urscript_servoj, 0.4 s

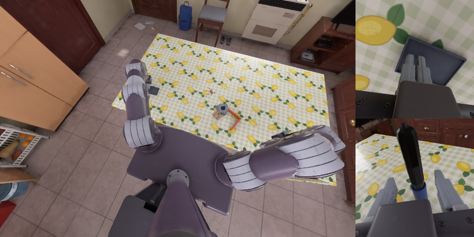R joints 50 45 60 74 0 -75 0, 390 -577 173, 63 -74 -24, -76 -65 0, 64. L joints 33 87 6 42 0 45 -16, 505 483 34, 1 0 -100, 30 -95 0, 6. Torso joints 798. Base. Camera -4 20 889, 35 13 -93, 35 -94 0
servoj([0.8657, 0.7924, 1.0455, 1.2986, 0.0031, -1.3151, 0.0030]) # right
rq_move(82) # right
servoj([0.5825, 1.5253, 0.0994, 0.7340, -0.0013, 0.7803, -0.2811]) # left
rq_move(238) # left
set_torso([0.798])
set_base([0.000, 0.000, 0.0000])

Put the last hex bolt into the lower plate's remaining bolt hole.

servoj([0.5835, 1.5129, 0.1020, 0.7442, -0.0013, 0.7836, -0.2822]) # left
rq_move(254) # left
